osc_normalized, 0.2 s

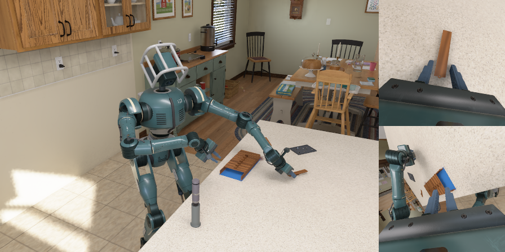R 451 91 179, 0 71 -71, 0 -71 -71, 17. L 589 519 21, 9 70 -71, 99 -12 0, 41. Base. Camera 1631 -801 985, -79 48 -39, 52 85 0

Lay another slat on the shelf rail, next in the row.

[0.000, 0.000, 0.000, 0.000, 0.000, 0.000, 0.70, 0.002, 0.004, -0.004, 0.000, 0.000, 0.000, 0.25, 0.000, 0.000, 0.000]
